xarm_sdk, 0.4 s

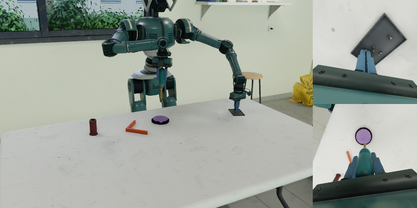R 421 -135 1042, 0 0 -100, 64 77 0, 33. L 449 426 775, 0 0 -100, 11 -99 0, 2. Base. Camera 1942 -875 1491, -85 40 -34, 42 91 1
right.set_servo_cartesian([420.9, -135.4, 1042.2, -179.9, -0.2, 140.1])
right.set_gripper_position(256)
left.set_servo_cartesian([448.9, 426.2, 775.0, -180.0, 0.1, 6.3])
left.set_gripper_position(17)
base.move(0.0, 0.0, 0.0)

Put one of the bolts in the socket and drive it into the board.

right.set_servo_cartesian([421.2, -134.9, 1043.1, -179.8, -0.2, 140.1])
right.set_gripper_position(118)
left.set_servo_cartesian([447.8, 425.8, 780.0, -180.2, 0.5, 6.0])
left.set_gripper_position(0)
base.move(0.0, -0.2, 0.0)
